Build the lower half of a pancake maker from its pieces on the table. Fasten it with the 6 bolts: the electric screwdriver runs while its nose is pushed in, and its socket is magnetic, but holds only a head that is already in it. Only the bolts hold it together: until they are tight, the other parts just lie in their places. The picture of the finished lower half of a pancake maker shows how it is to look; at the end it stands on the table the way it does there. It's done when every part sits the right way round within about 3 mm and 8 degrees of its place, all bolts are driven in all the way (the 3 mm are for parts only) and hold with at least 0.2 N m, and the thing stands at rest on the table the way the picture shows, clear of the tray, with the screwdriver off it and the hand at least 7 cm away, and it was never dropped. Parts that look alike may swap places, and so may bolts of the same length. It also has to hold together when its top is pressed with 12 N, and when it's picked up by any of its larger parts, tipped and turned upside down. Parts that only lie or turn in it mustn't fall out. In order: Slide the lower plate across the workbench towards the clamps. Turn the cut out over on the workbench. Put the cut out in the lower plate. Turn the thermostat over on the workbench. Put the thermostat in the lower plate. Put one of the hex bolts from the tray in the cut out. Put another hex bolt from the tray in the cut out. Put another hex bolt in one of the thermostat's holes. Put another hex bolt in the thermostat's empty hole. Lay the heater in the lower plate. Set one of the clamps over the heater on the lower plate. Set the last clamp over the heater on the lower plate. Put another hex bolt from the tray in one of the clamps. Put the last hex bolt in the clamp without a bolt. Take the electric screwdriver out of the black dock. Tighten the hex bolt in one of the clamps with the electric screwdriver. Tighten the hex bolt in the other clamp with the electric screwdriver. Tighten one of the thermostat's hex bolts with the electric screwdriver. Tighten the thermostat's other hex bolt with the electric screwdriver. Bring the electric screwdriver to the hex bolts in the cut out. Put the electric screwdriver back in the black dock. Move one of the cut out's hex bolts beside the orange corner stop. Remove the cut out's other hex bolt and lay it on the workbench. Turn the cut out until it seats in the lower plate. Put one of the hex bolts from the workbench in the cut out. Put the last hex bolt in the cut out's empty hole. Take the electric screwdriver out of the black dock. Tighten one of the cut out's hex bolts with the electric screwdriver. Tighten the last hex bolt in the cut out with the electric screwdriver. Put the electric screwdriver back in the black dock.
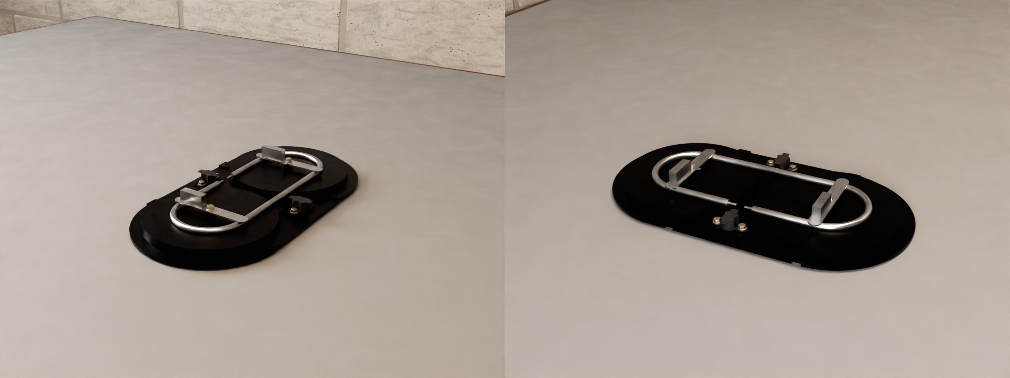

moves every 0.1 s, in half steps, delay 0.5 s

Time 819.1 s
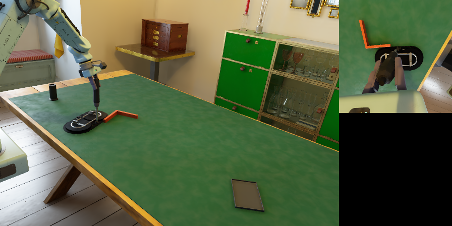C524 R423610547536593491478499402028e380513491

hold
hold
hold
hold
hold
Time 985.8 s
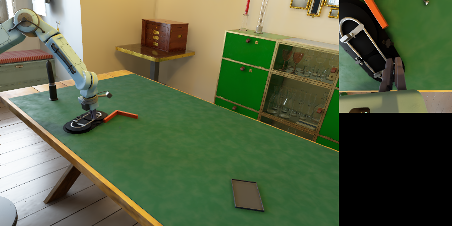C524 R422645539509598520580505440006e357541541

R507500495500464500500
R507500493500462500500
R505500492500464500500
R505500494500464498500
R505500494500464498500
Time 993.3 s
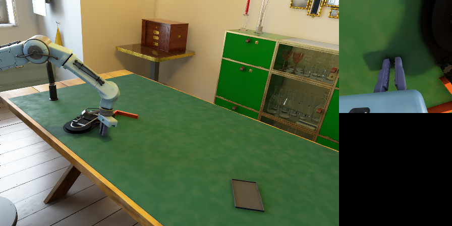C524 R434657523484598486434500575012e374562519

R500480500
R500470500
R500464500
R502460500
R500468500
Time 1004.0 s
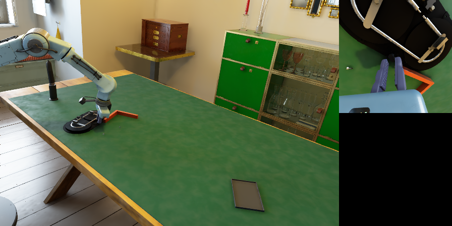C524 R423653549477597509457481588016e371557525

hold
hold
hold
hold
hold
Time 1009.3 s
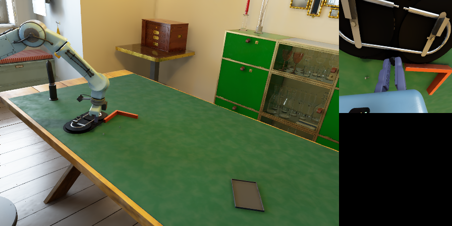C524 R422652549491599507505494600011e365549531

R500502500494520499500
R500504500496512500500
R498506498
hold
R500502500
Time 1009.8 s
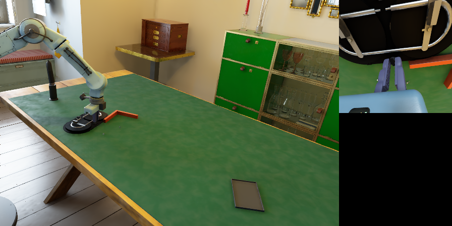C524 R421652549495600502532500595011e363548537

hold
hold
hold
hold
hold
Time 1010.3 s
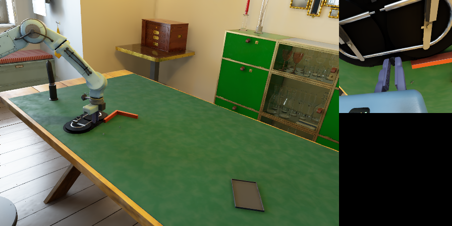C524 R421653549495600500539502592011e362549540

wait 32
R500502500502500498500
R502504500502500496500
R502504498
R500506500
R498506500
R498506500
R500504500
hold
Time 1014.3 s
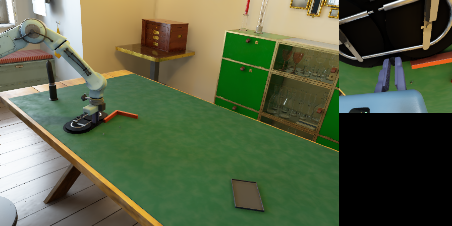C524 R421654549496600501539501592011e362549539

hold
hold
hold
hold
hold
R502502498
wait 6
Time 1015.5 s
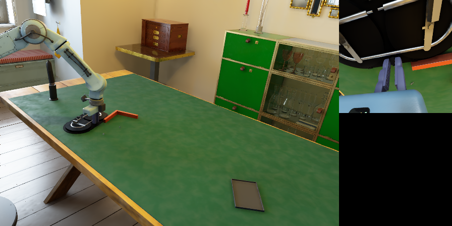C524 R421655549496600501539501592011e363549539

hold
hold
R504502498
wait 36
R504502498500498498514
R504502498500498498506
R502502498
hold
hold
hold
hold
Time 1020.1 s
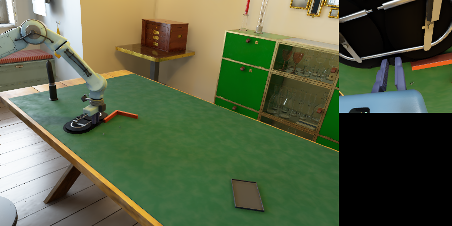C524 R422655549496600501538501592023e363549539

hold
hold
hold
hold
hold
hold
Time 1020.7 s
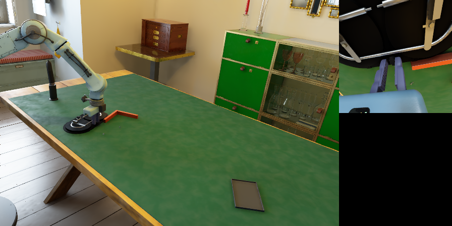C524 R422655548497600501538500593017e363549539

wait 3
R500498502
R500496502
R502490502
R500482500
R500472500
R500464500
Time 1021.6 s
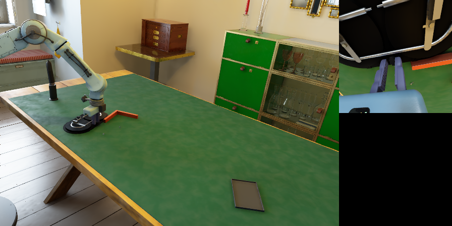C524 R422655548497600501538500593017e363549539

R502464500
R500474500
R500486500
R500494500
hold
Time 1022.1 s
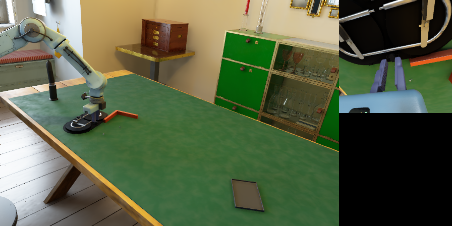C524 R422650549497600501538500593017e361546539

hold
hold
hold
hold
hold
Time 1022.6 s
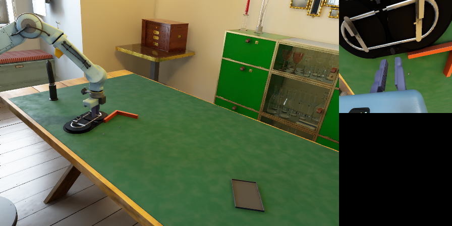C524 R422645549497600501538500593017e360544538

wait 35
R500500500500502500494
R502500496502506502500
R503500492504512504500
R506500487503520506500
R508498483505526509500
R510498479507530511500
R511498475507532511500
R509500477509532511500
R511500477509534509500
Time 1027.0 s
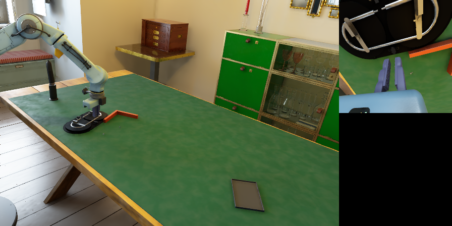C524 R422645547495600503544500590011e360544538

R511500475509534509500
R511500477511534509500
R511500477511534507500
R511500477511532507500
R511500477511532505500
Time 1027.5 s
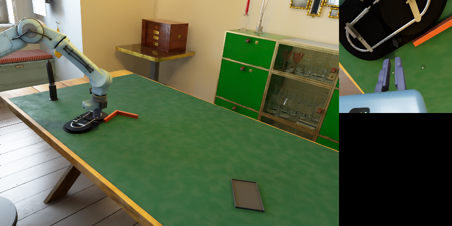C524 R425645542487598512569500573011e364547532

R511500475511534505500
R511498477511532505500
R511500475514532504500
R511500477514534502500
R509498477512534501500
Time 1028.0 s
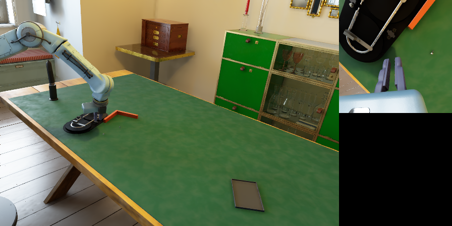C524 R428645534486595528590500544011e368550523

R509498477512534501500
R511500477514532502500
R511500475514532500500
R511502477514532498500
R509502477514532498500
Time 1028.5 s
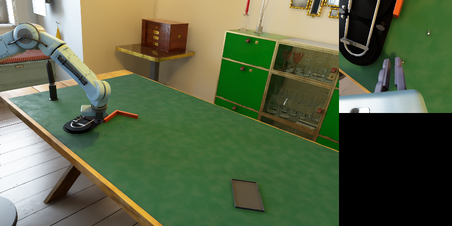C524 R431644529493591541599500516011e369550517

R508506481518528498500
R506510485525522495500e503506442
R503518488529516491500
R503522492533508490500
R502524498533502490500
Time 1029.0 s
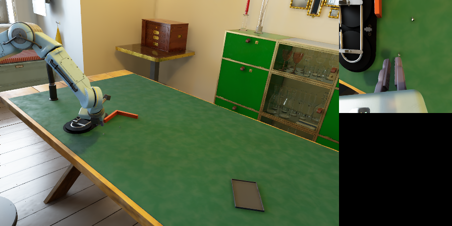C524 R434645522510584553598500482011e369548508

R502522500531500489500
R500518500527500491500
R500512500519500494500
R500506500511500495500
hold
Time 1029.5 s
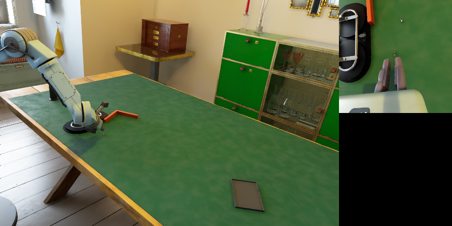C524 R435650519522565572595501470011e371555491

R498502498502500500500
hold
hold
hold
hold
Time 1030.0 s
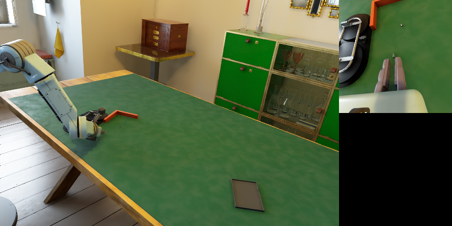C524 R435652519526552581595500470011e372561483

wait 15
R500502502
R501504506
R503506510
R505506513
R505506513
R504506515
R505506513
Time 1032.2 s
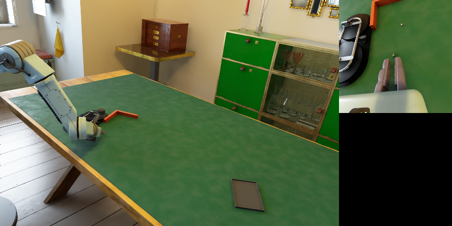C524 R435653520526552581595500470011e372562483

R503506510
R499506506
R500506504
R502504502
R502504502
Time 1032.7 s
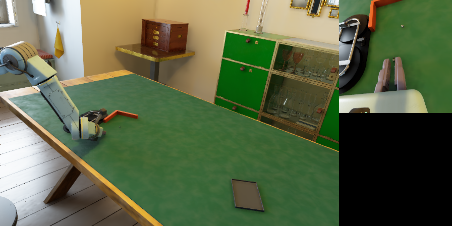C524 R437654523526552582595500470011e373564485

hold
hold
R500500500
hold
hold
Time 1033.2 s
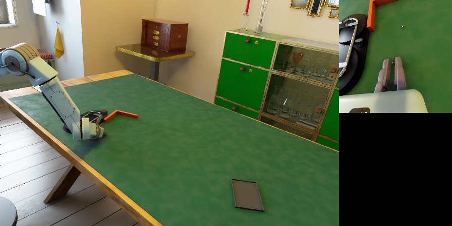C524 R437656524526552581595500470011e374565485

hold
hold
R500502500
hold
hold
hold
hold
hold
R500502500500500500489
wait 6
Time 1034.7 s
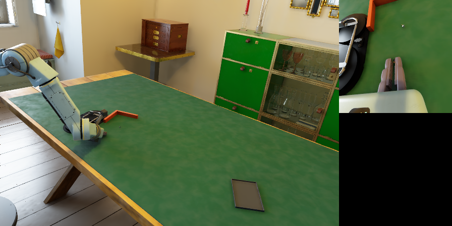C524 R437656524526552582595500470007e374565485

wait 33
R500498500496500502500
R500494500492500503500
R500484500485500504500
R498478500477500507500
R500470500471500509500
R500466502467500510500
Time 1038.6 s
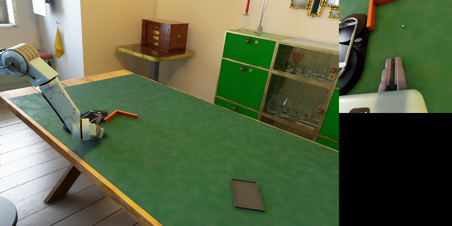C524 R437656524526552582595500470006e374565485

R497468506464498512500
R495474509466498514500
R492482517466500516500
R487488527468500517500
R484494534468498518500
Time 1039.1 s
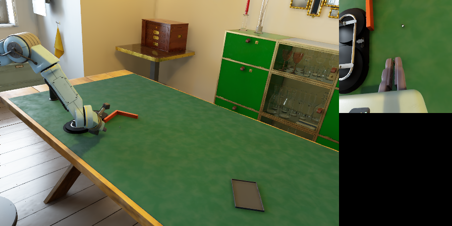C524 R437649524521571567595500470006e371553498

R482498536468498518500
R481502540469500521500
R482502538471502521500
R482502538471502521500
R482500538469502521500
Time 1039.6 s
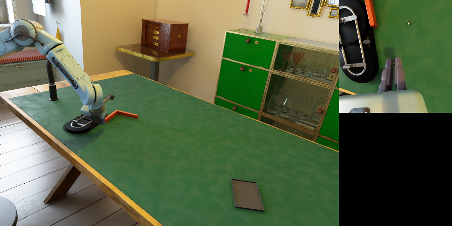C524 R434645530508591541595505471006e367547520

R482500538469502521500
R480502538471502523500
R480508536471504521500
R484518534474504519500
R489528525482502514500
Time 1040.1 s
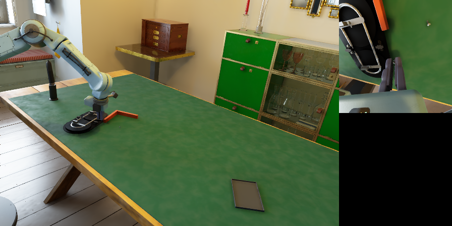C524 R428645540489598514593515467006e364552541

R494534513489502509500
R497530506
R500522502
R500512498
hold
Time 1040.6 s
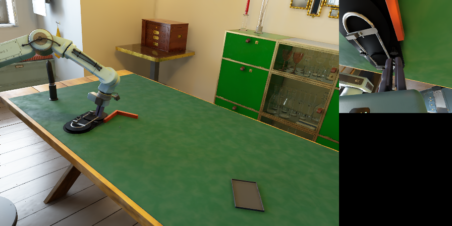C524 R424648549472596491589522460006e364565553

R500500500
hold
hold
hold
hold
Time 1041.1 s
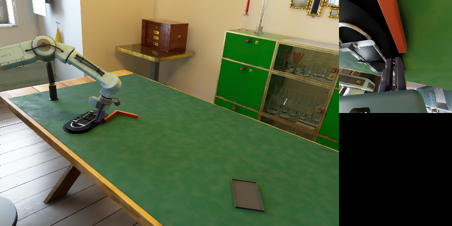C524 R423653550470595489588523458006e365569554

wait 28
R500502500
R502504500
R502504500
R500504500
R500506502
R500506502
hold
hold
hold
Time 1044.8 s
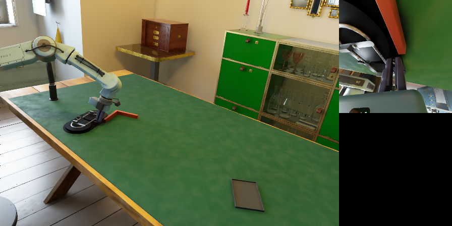C524 R424654550470595489588523458006e365570554

hold
hold
hold
R498502500
hold
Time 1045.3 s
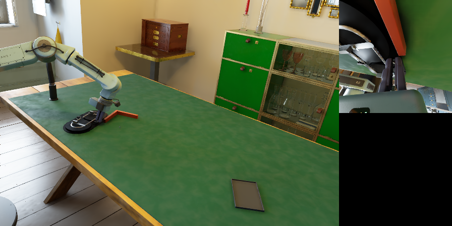C524 R424654550470595489588523458006e365570554

hold
hold
hold
hold
hold
hold
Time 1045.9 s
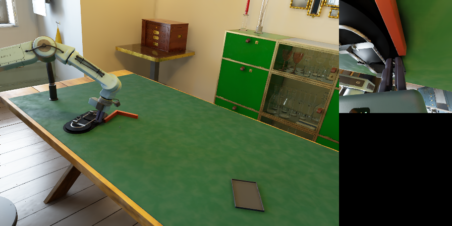C524 R424654550470595489588523458006e365570554

hold
R498502498
hold
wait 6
R502502500
hold
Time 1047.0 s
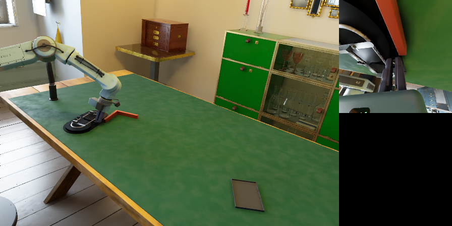C524 R423655550470595489588523458006e365570554

hold
hold
hold
hold
R502500498500500500514
R502500498500500500504
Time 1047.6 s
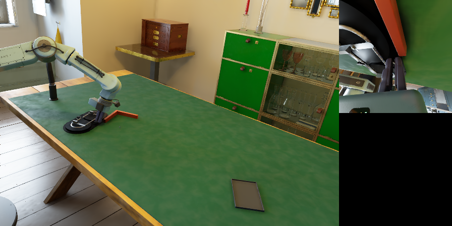C524 R423655550470595489588523458006e365570554

hold
hold
hold
hold
hold
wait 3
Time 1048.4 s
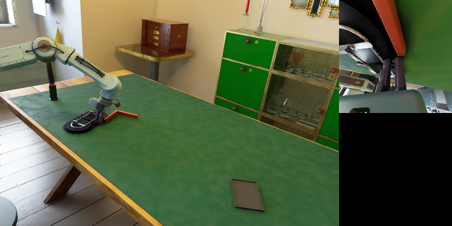C524 R424655550470595489588523458010e365571553

hold
hold
hold
hold
R500498500
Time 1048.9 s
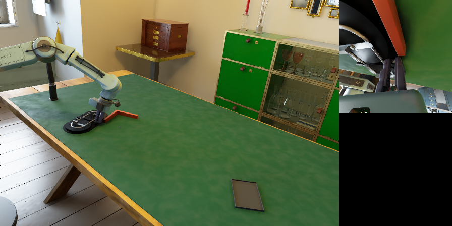C524 R424655550470595489588523458010e365571553

R500494500
R500486500
R500478500
R500468500
R500462500
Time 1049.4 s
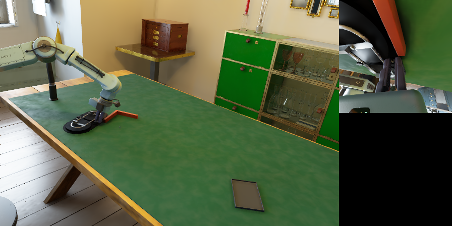C524 R424655550470595489588523458010e365571553

R500470500
R500480500
R500490500
hold
R500500500
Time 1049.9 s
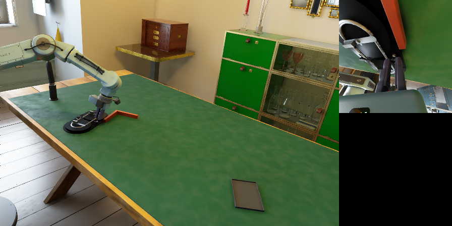C524 R424650550470595489588523458010e365567553

hold
hold
hold
hold
hold
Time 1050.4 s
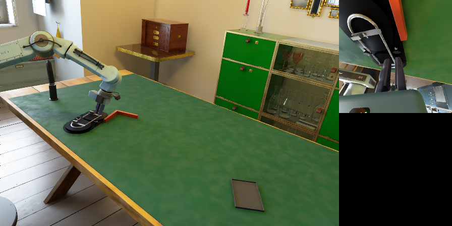C524 R424645550470595489588523458010e364565553

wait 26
R500500500500500500505
R504500498502498498500
R508500497504496496496
R515498494511494493500
R521498492517492488500
R529498489522490484500
R536498486524488483500
R536500484526488483500
R536498486528488483500
